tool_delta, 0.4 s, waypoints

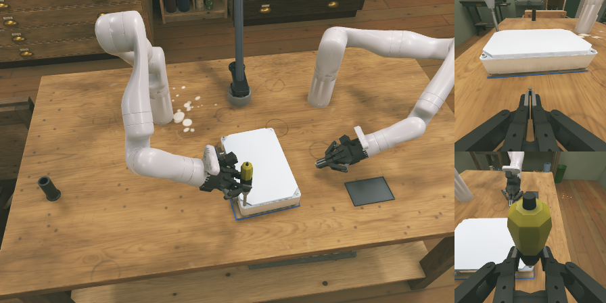R 42 923 605, 80 57 19, 23 0 -97, 32. L 334 1072 781, -89 44 -12, -14 0 99, 2. Camera 1131, 0 79 61, 100 0 0

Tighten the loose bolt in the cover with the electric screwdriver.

R496500501500499500468 L500500500500500500498
